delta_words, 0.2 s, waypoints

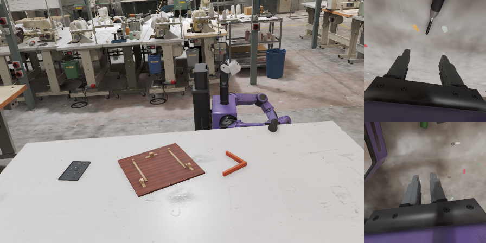R 644 1201 1967, 0 100 0, 99 0 12, 22. L 684 1370 2216, 5 89 46, -99 0 11, 62. Base. Camera 1562, -3 43 90, 100 7 0

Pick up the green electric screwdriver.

R right 0 L left 14 down 53 near 32 cw 4 B500500500
